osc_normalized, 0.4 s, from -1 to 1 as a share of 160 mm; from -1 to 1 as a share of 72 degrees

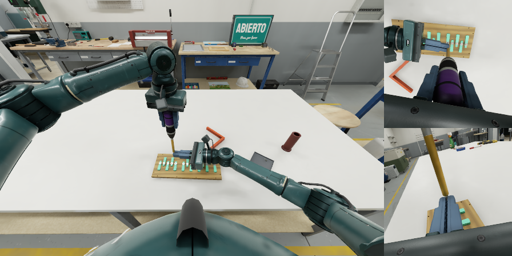R 465 69 95, 17 98 -13, 99 -17 0, 2. L 465 77 267, 3 1 -100, 17 99 2, 32. Base. Head 0 42. Camera 113 0 563, 74 0 -67, 0 -100 0

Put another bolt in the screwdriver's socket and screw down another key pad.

[-0.004, -0.014, 0.000, -0.014, 0.006, -0.001, 1.00, -0.008, -0.011, -0.001, 0.010, 0.001, -0.423, 1.00, 0.000, 0.000, 0.000, 0.000, 0.000]
